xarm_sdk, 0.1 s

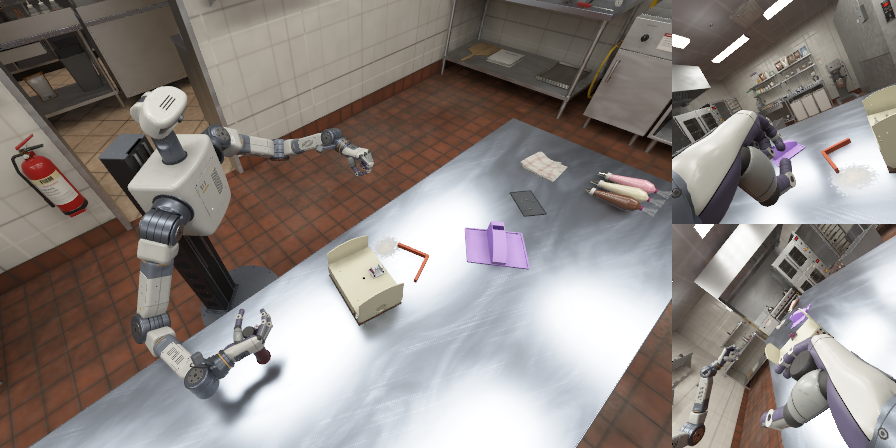R 360 -384 177, 0 100 -1, 100 0 3, 52, tips 15 -2 125, 23 65 125, 7 66 125, -10 39 75, -22 37 73. L 657 201 227, 43 -51 -75, -68 36 -64, 3, tips 17 -34 107, 18 -60 108, 6 -43 74, -10 -40 66, -21 -39 59. Base. Camera 704 -792 1075, -12 65 -75, 99 11 -7
right.set_servo_cartesian([360.1, -384.4, 177.2, 108.6, -88.3, 161.5])
right.set_gripper_position(459)
right.move_thumb(15.0, -1.7, 124.5)
right.move_index(23.5, 64.5, 125.4)
right.move_middle(6.6, 65.8, 125.3)
right.move_ring(-10.0, 38.5, 74.9)
right.move_little(-21.8, 37.3, 73.4)
left.set_servo_cartesian([657.4, 200.8, 227.4, -139.5, -11.1, -127.1])
left.set_gripper_position(28)
left.move_thumb(17.4, -33.7, 106.7)
left.move_index(18.3, -60.4, 107.7)
left.move_middle(6.4, -43.4, 74.1)
left.move_ring(-9.8, -40.3, 66.1)
left.move_little(-21.1, -38.6, 59.1)
base.move(0.0, 0.0, 0.0)

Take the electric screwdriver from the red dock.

right.set_servo_cartesian([360.1, -385.6, 176.7, 113.8, -88.1, 156.3])
right.set_gripper_position(418)
right.move_thumb(15.1, -1.1, 123.8)
right.move_index(23.5, 59.5, 125.4)
right.move_middle(6.6, 60.8, 125.3)
right.move_ring(-10.1, 39.9, 65.7)
right.move_little(-21.5, 39.5, 59.3)
left.set_servo_cartesian([657.5, 200.3, 227.5, -139.5, -11.1, -127.0])
left.set_gripper_position(30)
left.move_thumb(17.5, -32.9, 107.0)
left.move_index(18.0, -60.2, 107.9)
left.move_middle(6.4, -43.5, 74.0)
left.move_ring(-9.8, -40.3, 66.2)
left.move_little(-20.9, -38.6, 58.6)
